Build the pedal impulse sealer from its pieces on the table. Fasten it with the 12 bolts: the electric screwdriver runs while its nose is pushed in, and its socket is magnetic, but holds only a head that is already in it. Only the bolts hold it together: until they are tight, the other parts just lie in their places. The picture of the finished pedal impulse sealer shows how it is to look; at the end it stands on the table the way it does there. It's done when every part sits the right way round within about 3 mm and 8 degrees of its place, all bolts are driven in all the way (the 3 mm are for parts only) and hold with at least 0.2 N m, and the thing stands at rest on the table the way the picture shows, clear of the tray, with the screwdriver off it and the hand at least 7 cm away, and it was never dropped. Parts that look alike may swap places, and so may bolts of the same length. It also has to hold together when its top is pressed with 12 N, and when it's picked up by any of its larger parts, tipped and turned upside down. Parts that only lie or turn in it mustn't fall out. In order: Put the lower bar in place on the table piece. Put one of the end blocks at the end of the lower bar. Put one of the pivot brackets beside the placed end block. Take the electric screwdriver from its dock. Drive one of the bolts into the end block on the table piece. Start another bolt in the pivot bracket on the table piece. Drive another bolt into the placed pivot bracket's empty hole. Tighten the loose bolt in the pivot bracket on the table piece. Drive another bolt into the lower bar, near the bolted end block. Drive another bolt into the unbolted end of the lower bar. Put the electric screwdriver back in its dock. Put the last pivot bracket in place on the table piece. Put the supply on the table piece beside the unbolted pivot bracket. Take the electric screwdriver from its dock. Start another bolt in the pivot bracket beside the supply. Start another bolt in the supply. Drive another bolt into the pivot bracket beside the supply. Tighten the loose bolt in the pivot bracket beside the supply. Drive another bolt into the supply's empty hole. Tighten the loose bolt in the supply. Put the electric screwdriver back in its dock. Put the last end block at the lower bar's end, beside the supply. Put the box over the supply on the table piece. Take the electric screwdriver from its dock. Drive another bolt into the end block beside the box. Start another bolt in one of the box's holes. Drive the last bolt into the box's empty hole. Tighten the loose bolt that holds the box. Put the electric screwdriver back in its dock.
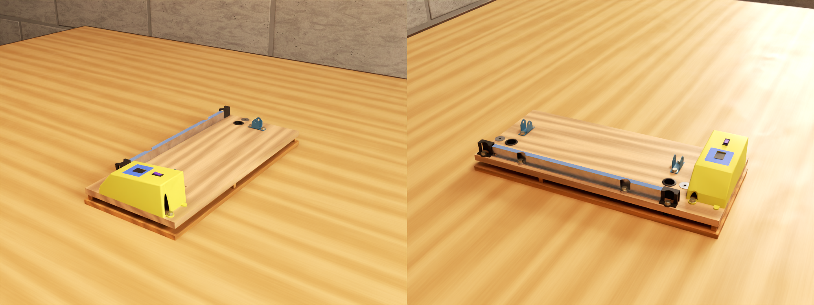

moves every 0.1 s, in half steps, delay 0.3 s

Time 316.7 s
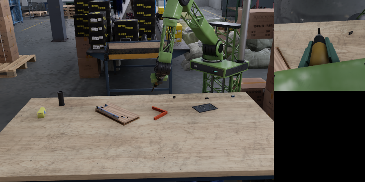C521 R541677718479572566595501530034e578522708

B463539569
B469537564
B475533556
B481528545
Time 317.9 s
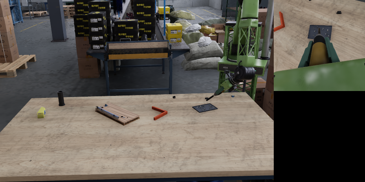C521 R630677677456572554578501562034e668522681

hold
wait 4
R500502500
R500512500
R500522500
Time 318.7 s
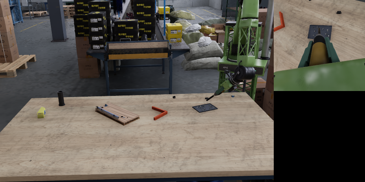C521 R630677676456572554578501563034e668522681

R498530499
R498532499
R499528497
R501520498
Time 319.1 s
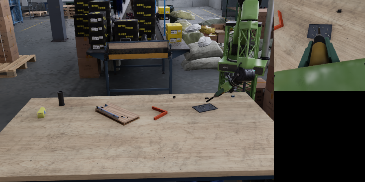C521 R630681676456572554578501563034e667525678

hold
hold
hold
hold
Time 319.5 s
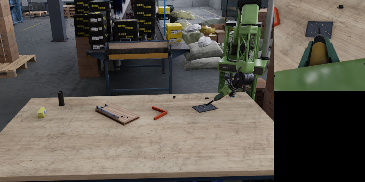C521 R630686676456572554578501562034e667529676

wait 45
R499500502
R497500505
R494500508
R492502509
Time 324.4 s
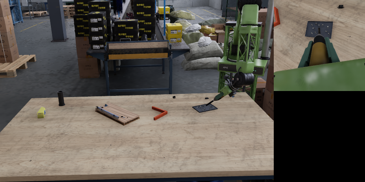C521 R630686676456572554578501563034e667529676

R489504512
R491504513502502501500
R491504513
R492506509
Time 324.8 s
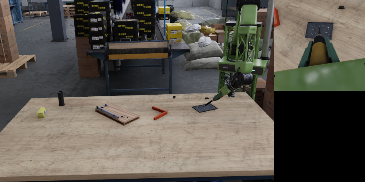C521 R628687679456572554578501562034e665530676

R494506508
R497504505
R498504503
R498506503
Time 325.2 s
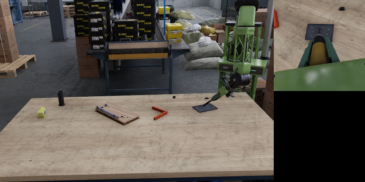C521 R626688681456571555579501562034e663531676

R497506505
R498504503
R499502502
R499502502
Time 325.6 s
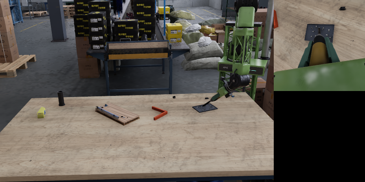C521 R625690682456571555579501562034e662532675

R498502503
hold
hold
hold
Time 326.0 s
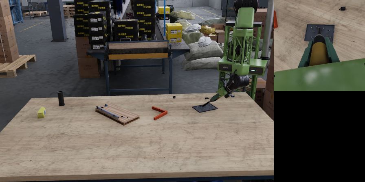C521 R625690682456571555578501562034e661533675

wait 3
R498500499498502499500
R494502498498510499500
R487504498498518499500
R481504496498524499500
R477502494497528498500
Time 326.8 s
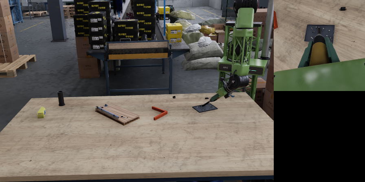C521 R624691682458570558582501558034e660533675

R476502493497528498500
R479502495497526498500
R488502497
R496502499496504499500
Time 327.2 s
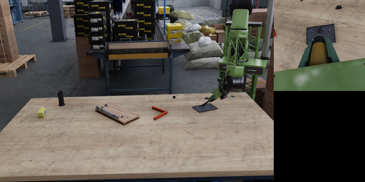C521 R620691681470570564591501542034e652536676

hold
hold
hold
hold
